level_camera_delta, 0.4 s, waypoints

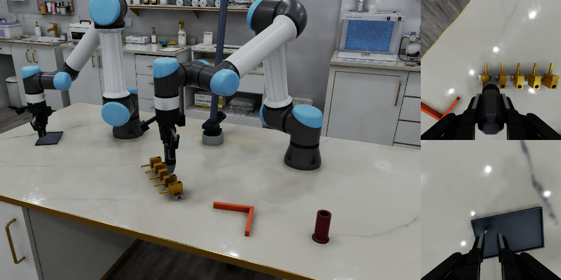R -764 620 1533, -2 100 4, 1 -4 100, 21. L -132 501 1082, 1 100 0, -44 0 90, 34. Camera 674, 0 39 92, 100 -1 0

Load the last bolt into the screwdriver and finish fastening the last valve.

R497500500501534503500 L499502501500500501466
